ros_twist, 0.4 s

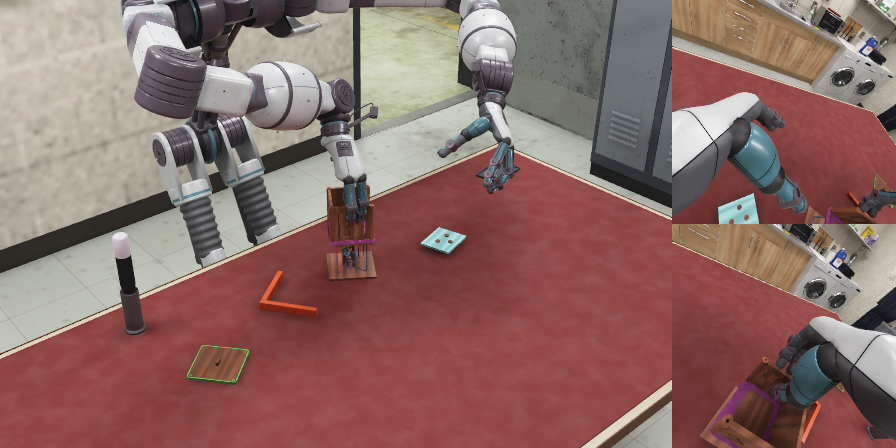R 579 -37 186, 4 -2 -100, 88 -48 4, 26, tips 21 35 153, 34 81 154, 9 81 154. L 697 210 256, -6 -81 -59, -97 -9 23, 119, tips 21 13 152, 33 -124 155, 9 -130 155. Base. Camera 1909 -1137 1180, -67 53 -51, 63 78 -2

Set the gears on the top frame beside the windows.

right_twist: {linear: {x: 0.001, y: -0.002, z: 0.010}, angular: {x: 0.00, y: 0.00, z: 0.00}}
right_gripper: {position: 0.026}
right_thumb: {thumb_x: 0.000, thumb_y: 0.000, thumb_z: 0.000}
right_index: {index_x: 0.000, index_y: 0.000, index_z: 0.000}
right_middle: {middle_x: 0.000, middle_y: 0.000, middle_z: 0.000}
left_twist: {linear: {x: -0.002, y: 0.000, z: 0.014}, angular: {x: 0.05, y: -0.01, z: 0.00}}
left_gripper: {position: 0.104}
left_thumb: {thumb_x: 0.000, thumb_y: -0.032, thumb_z: 0.003}
left_index: {index_x: 0.000, index_y: 0.023, index_z: 0.003}
left_middle: {middle_x: -0.001, middle_y: 0.019, middle_z: -0.001}
cmd_vel: {linear: {x: 0.000, y: 0.000}, angular: {z: 0.000}}
